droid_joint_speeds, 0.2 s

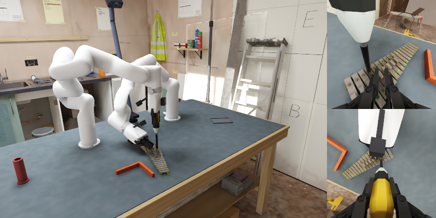R joints 124 -35 -76 127 -37 67 31, 394 -65 192, 0 0 -100, -59 80 0, 33. L joints 98 45 -27 105 -53 61 144, 376 -109 47, 83 36 -43, 44 -90 9, 12. Camera 1304 -710 613, -75 58 -31, 61 79 -2

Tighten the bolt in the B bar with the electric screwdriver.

[0.00, 0.00, 0.00, 0.00, 0.00, 0.00, 0.00, 0.74, 0.00, 0.00, 0.00, 0.00, 0.00, 0.00, 0.00, 0.87]
